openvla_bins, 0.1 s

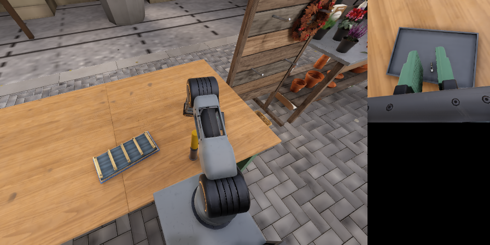R 188 -36 944, 83 19 52, 19 78 -59, 22. Base. Camera 774, 0 -61 -79

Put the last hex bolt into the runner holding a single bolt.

128 129 129 128 128 128 60 128 128 128
